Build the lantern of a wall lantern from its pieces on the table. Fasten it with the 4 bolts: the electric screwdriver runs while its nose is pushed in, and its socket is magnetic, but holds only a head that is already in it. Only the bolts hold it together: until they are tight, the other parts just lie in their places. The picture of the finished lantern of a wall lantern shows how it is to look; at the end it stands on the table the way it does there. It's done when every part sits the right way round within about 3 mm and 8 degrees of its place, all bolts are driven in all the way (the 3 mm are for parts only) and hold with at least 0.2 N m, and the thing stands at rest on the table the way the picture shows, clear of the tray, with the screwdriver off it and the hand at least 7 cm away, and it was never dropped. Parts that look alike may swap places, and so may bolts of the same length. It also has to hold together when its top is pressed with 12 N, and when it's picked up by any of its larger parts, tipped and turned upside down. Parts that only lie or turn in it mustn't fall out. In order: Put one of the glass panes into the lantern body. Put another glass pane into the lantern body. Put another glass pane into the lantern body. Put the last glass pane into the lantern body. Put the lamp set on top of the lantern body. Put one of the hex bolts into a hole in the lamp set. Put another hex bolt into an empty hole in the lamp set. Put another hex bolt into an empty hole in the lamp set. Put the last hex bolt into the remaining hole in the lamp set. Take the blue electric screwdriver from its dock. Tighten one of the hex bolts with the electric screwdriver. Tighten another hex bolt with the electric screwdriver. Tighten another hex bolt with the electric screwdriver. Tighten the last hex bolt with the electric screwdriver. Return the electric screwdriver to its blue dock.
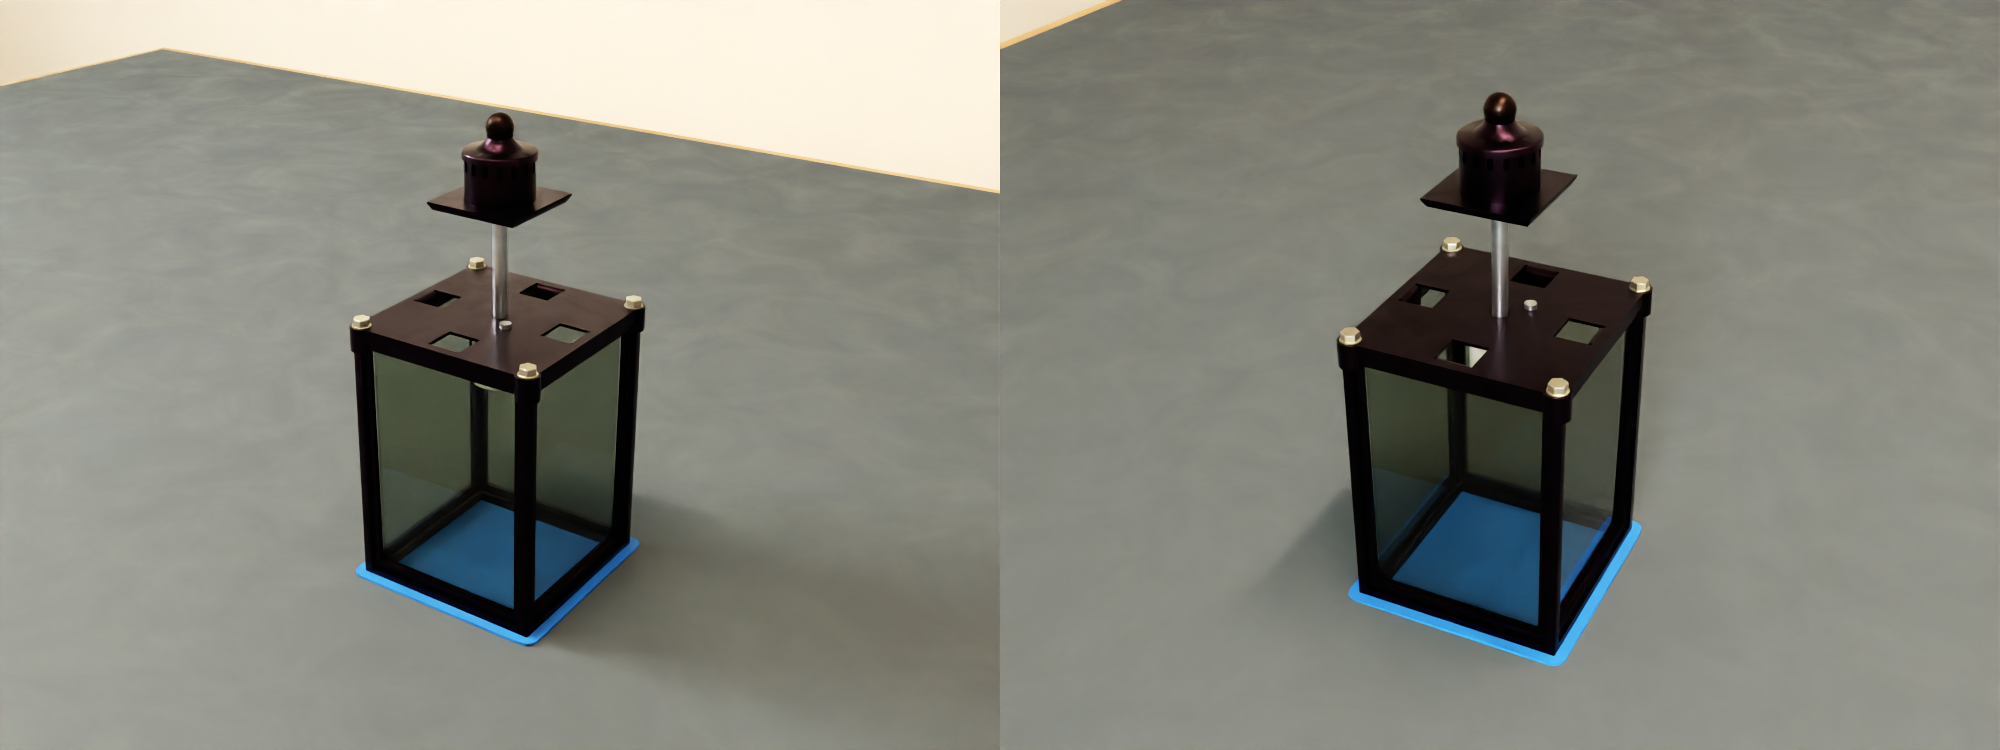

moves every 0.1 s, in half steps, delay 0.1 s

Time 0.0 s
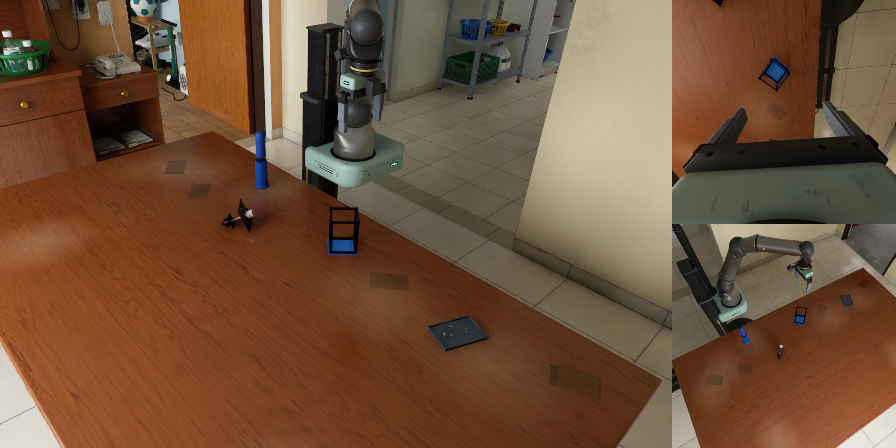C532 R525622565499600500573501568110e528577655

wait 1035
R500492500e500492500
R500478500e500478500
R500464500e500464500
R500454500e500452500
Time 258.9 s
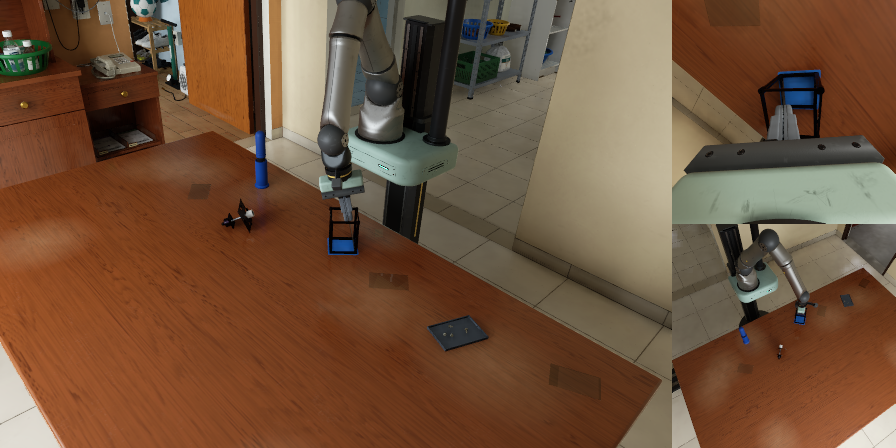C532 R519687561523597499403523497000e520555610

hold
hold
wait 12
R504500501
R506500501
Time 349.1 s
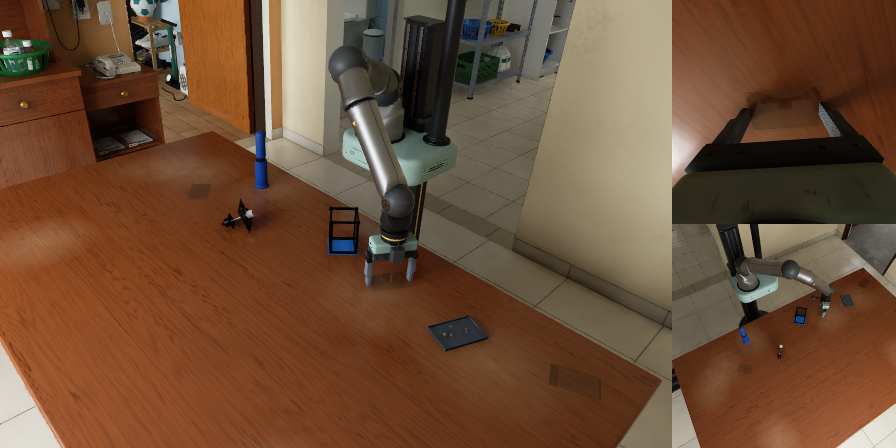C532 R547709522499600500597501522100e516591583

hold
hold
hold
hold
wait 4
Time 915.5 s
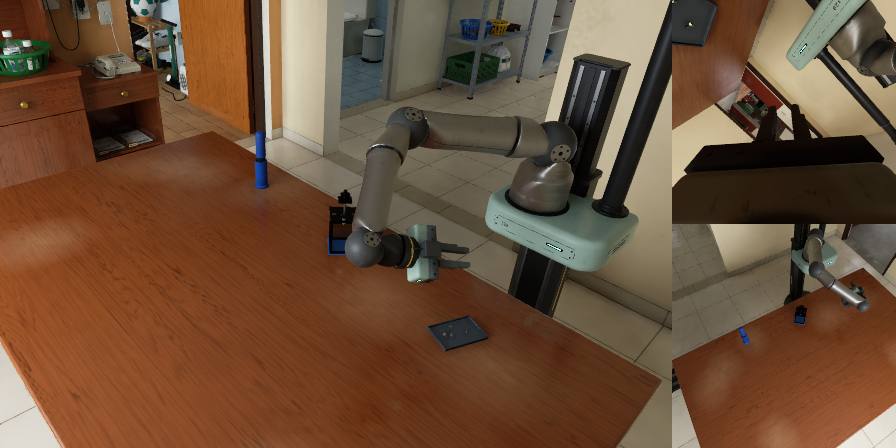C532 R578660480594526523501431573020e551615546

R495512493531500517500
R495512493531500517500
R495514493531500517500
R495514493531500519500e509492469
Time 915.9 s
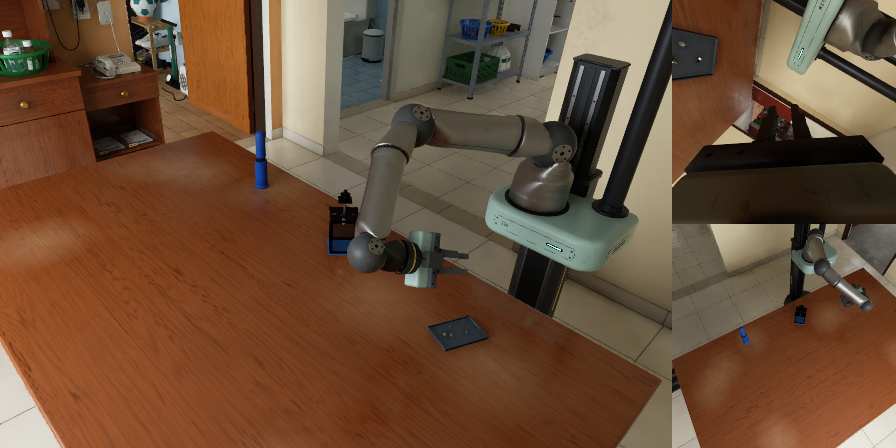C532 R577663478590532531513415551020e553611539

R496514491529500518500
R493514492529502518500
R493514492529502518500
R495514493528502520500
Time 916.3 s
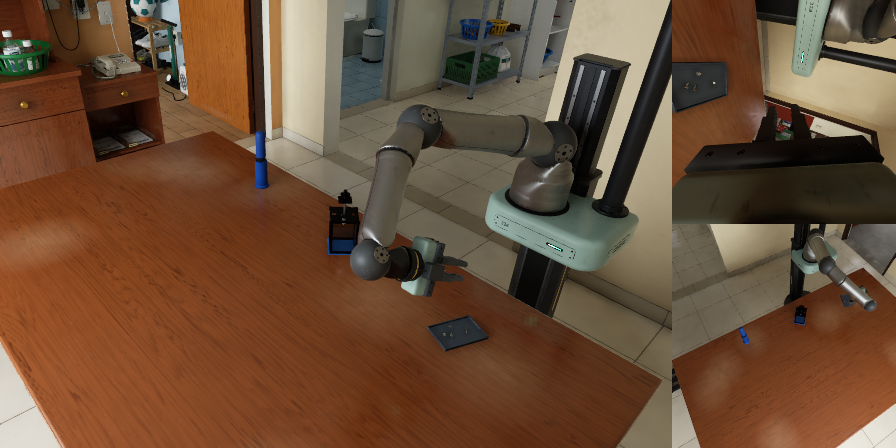C532 R576666476585537538526408531020e555609532

R496516491528502520500
R494518491528502520500
R494518491528504522500
R494516491528504522500
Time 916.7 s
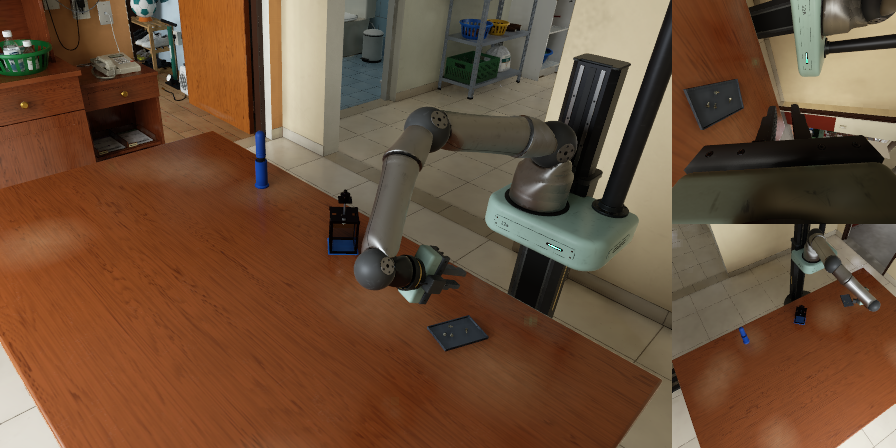C532 R575670473580541544541410509020e559607524

R492518490526504522500
R492520490526504524500
R494520491526504524500
R494520489526506524500
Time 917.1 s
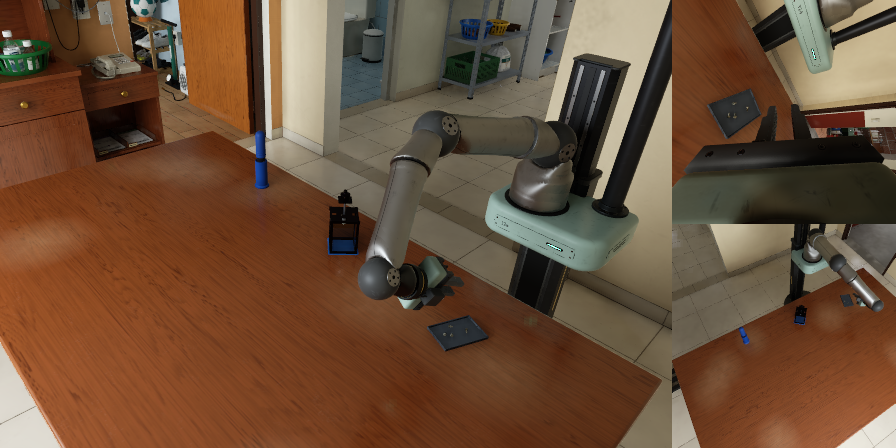C532 R573675471574545550557418490020e562607517

R492520488523506525500
R492520490523506525500
R492522490523506525500
R490524490523506525500
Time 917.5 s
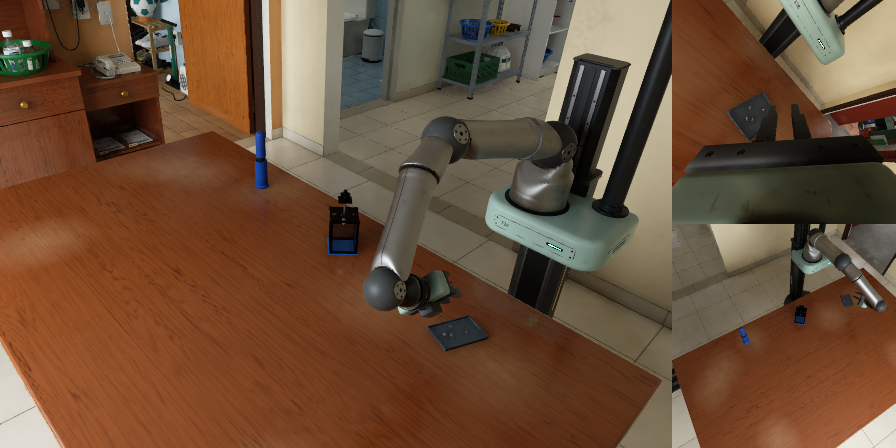C532 R572679469568549555569432475020e566608510

R490524488523506525500
R492526488521508527500
R492526490521508527500
R492526490521508527500e513518476
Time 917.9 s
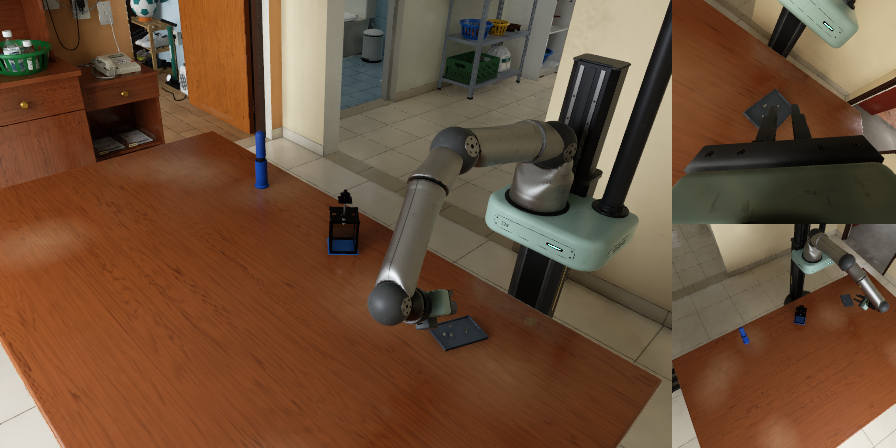C532 R569685466561552560579453460020e570611503

R492528488521508529500
R492528488519508528500
R492528488519508528500
R490530488519508528500
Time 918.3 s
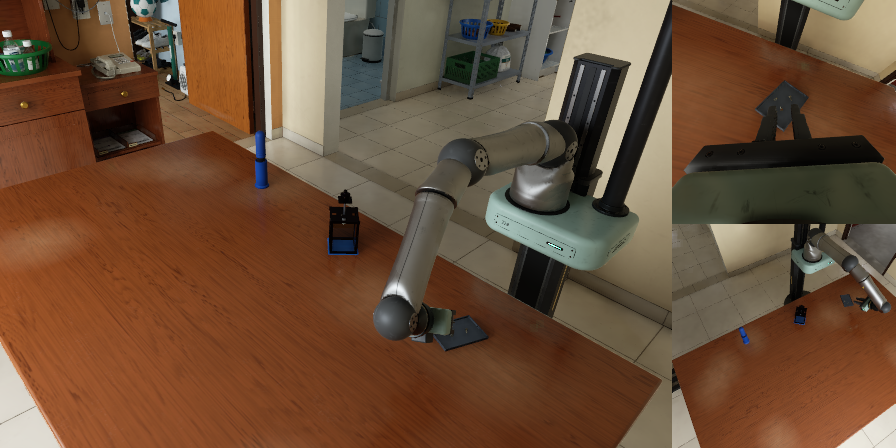C532 R567692463553555565584481449020e574616498

R490528490517508528500
R492526490515508526500
R493518492510506519500
hold
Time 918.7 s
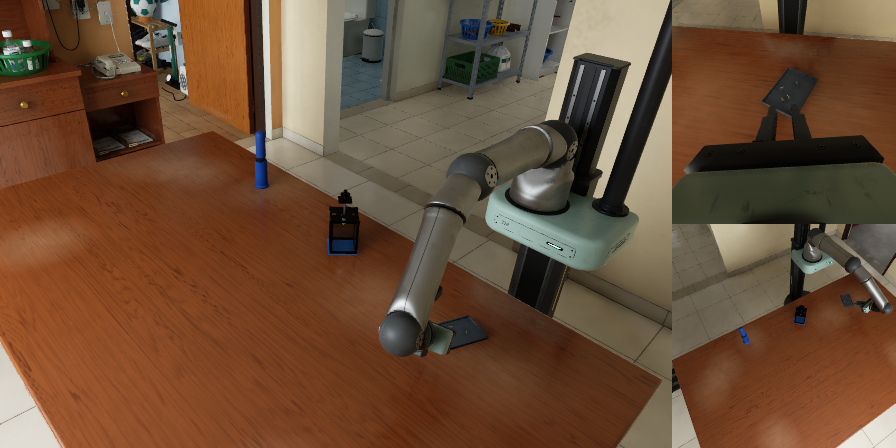C532 R566697461547557567582499443020e577621493

R500502500502500502500
hold
hold
hold
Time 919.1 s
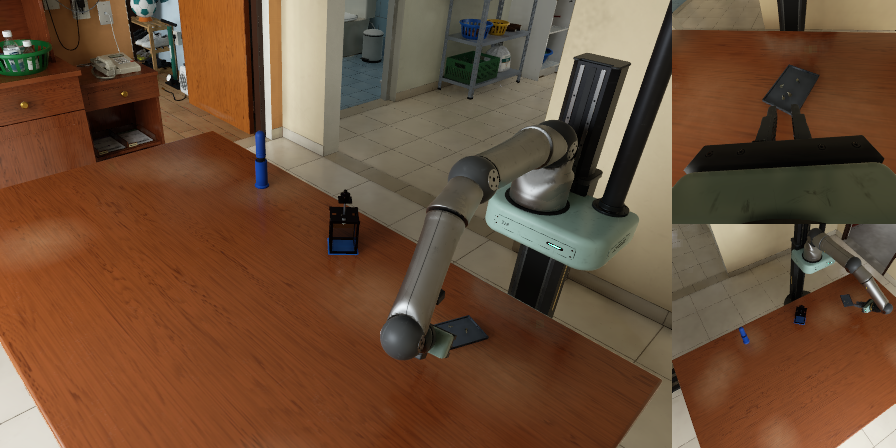C532 R566697461547557568582500443020e578621493

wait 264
R506502509500498500491
R517504526500492500500
R527510538500486500500
R532518541500486500500
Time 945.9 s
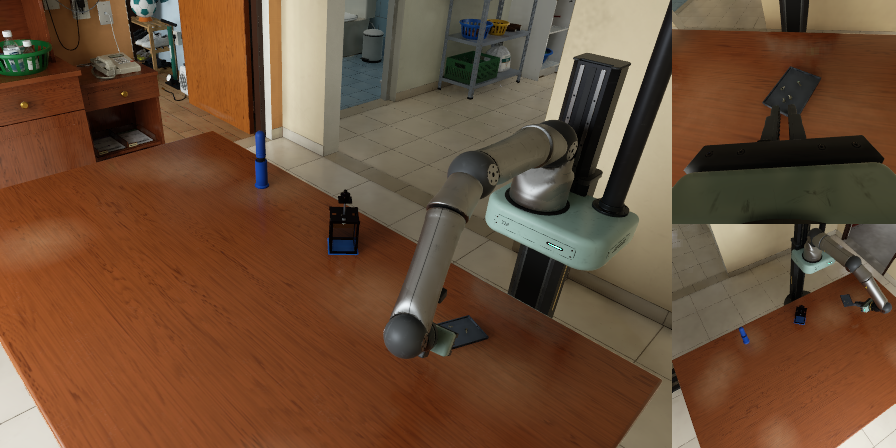C532 R569698466542557571586500448011e577614494

R528526534500490500500
R514530523
R506526511
hold
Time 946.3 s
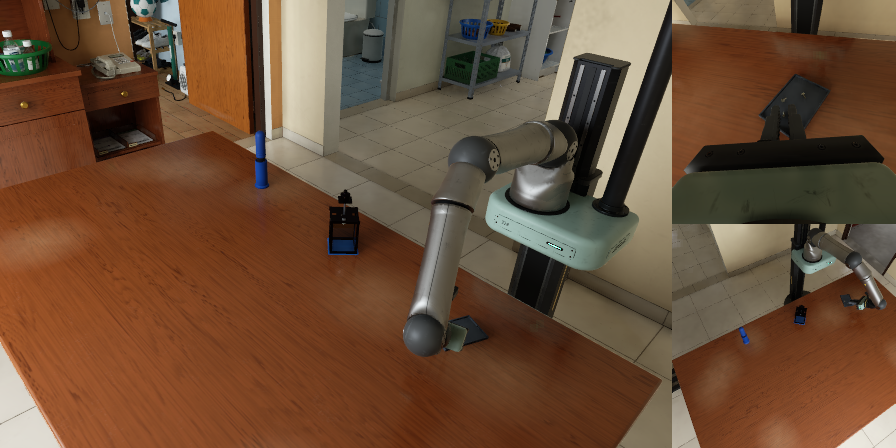C532 R573704472539557572588500452011e576612495

R500502500
hold
hold
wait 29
R502502502
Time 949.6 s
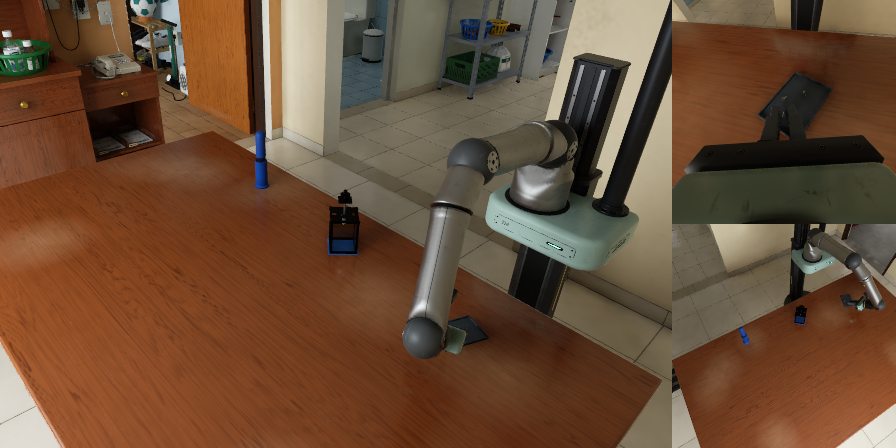C532 R573704472539557572588500452011e576613495

R501504506
R500506508
hold
hold
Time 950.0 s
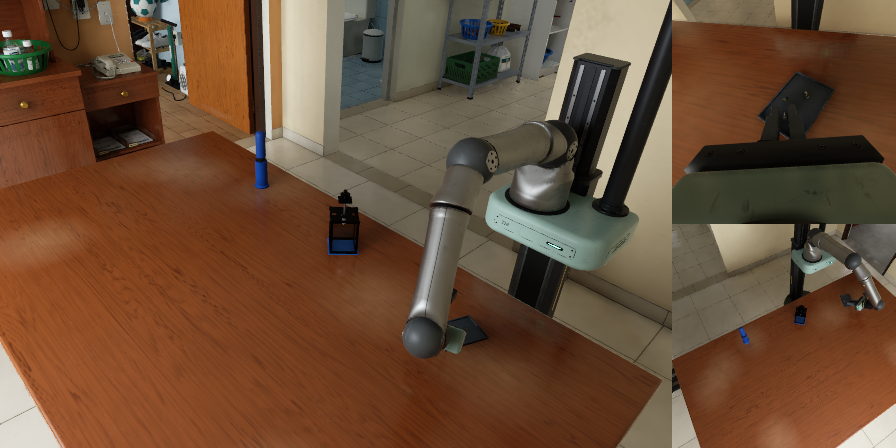C532 R573705473539557572588500452011e576612496

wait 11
R500502500e495504505
R500506500
R500510500
R500512500
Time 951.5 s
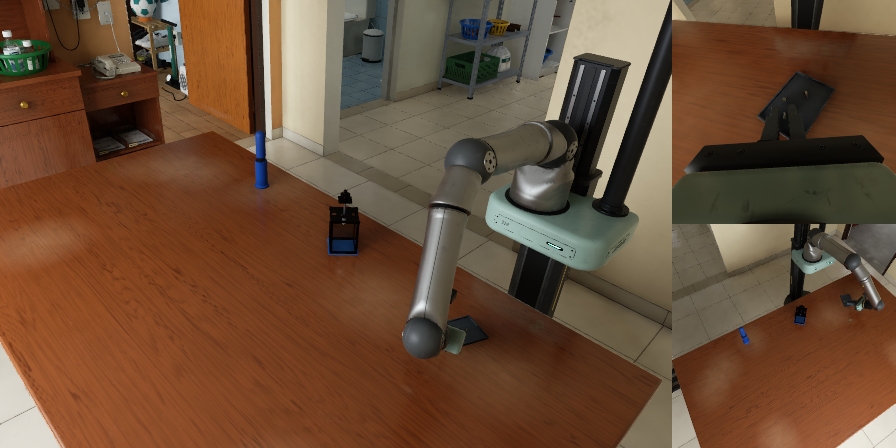C532 R573706473539557572588500452011e575614496

R500510500
hold
R500500500
hold
